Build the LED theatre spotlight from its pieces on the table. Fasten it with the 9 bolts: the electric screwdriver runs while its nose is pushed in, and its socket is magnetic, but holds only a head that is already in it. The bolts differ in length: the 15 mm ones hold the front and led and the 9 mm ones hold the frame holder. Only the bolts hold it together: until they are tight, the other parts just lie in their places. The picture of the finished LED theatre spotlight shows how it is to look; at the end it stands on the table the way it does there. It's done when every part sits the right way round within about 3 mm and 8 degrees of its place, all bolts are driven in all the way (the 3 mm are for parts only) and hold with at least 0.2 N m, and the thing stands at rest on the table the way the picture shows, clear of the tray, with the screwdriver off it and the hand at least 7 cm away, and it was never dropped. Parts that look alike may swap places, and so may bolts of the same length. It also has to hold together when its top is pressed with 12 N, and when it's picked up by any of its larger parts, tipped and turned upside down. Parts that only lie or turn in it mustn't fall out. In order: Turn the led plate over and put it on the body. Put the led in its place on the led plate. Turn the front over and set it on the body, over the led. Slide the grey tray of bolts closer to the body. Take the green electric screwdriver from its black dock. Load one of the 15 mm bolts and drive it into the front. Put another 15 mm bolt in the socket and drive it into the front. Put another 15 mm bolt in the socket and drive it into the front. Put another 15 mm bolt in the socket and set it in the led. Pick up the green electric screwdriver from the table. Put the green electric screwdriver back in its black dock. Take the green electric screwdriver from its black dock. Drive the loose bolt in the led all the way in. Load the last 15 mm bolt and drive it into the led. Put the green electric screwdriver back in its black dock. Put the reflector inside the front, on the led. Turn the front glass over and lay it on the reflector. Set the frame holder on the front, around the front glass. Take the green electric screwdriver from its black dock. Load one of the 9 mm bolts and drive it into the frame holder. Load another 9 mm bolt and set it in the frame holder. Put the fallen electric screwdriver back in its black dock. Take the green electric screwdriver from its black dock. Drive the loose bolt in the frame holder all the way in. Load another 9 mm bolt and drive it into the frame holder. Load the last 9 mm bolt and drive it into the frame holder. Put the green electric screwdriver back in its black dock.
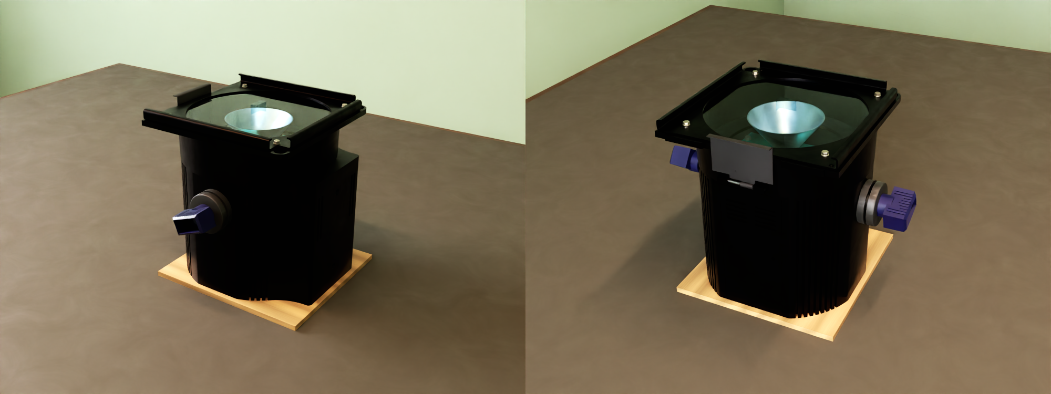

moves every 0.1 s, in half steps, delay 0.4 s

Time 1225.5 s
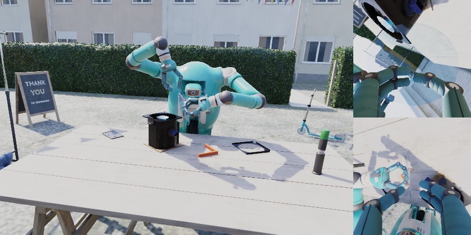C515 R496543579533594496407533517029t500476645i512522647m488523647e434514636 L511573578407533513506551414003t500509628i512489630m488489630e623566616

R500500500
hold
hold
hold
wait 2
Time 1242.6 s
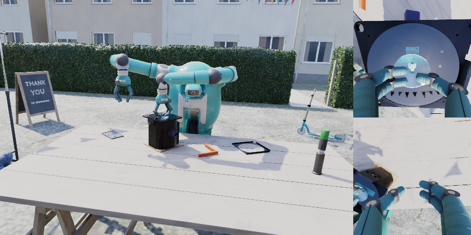C515 R421570617501600500402501518029t500476645i512523647m488523647e396518688 L479596624501600503421503439016t500516628i512482630m488484630e552531613

Lt500500501i500499500
Lt500497500i500502499m500502499
Lt500495498i500504498m500503498
Lt500494498i500505498m500504498
hold
Lt500498500i500502500m500501500
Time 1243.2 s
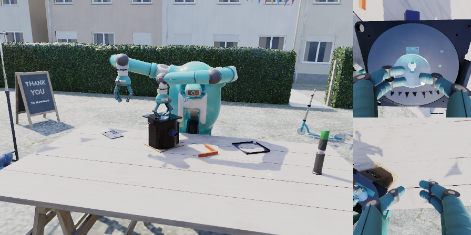C515 R421570617501600500402501518029t500476645i512523647m488523647e396518688 L479596624501600503421503439023t500521629i512479631m488482631e552531613

Lt500500501i500500501m500499501
Lt500505503i500498502m500496502
Lt500506503
Lt500506503
Li500498501
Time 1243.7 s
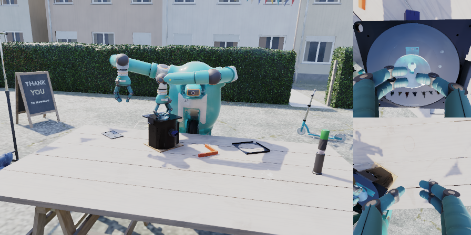C515 R421570617501600500402501518029t500476645i512523647m488523647e396518688 L479597623502600503421503439013t500515627i512484629m488486629e552531613

Lt500504503
hold
Lt500504503i500499501
hold
Li500501500
hold
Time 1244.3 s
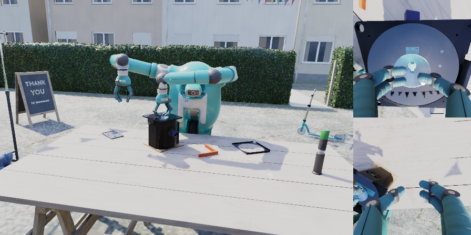C515 R421570617501600500402501518029t500476645i512523647m488523647e396518688 L479596624501600503421503439020t500519629i512482631m488482631e552531613

hold
hold
hold
hold
Lt500503503
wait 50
L500494500
L498480499
L498450499499508502500t500501500
L503424500497518505500t500498498
L504456501498516503500
L503512500499508502500
